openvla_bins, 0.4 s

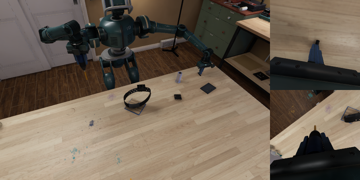R -314 -166 929, -1 69 72, 100 -1 2, 38. L 591 -156 1411, 0 69 72, -97 18 -18, 0. Base. Camera 1691, 0 -69 -72

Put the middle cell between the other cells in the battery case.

128 128 128 128 128 128 64 120 129 126 128 128 128 2 128 128 128
